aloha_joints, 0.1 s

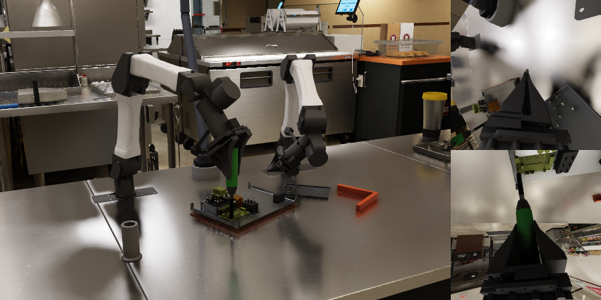R joints 28 9 93 40 91 0, 438 -98 913, 55 28 -79, -47 88 -1, 30. L joints 17 10 124 67 47 -11, 193 146 822, -44 -57 -69, 16 71 -69, 1. Camera 1538 -589 1307, -89 38 -26, 40 92 -2
[0.293, 0.166, 2.163, 1.163, 0.828, -0.193, 0.02, 0.495, 0.157, 1.626, 0.697, 1.581, -0.002, 0.41]

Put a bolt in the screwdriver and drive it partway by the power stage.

[0.267, 0.177, 2.189, 1.166, 0.741, 0.002, 0.00, 0.495, 0.157, 1.626, 0.697, 1.581, -0.002, 0.27]
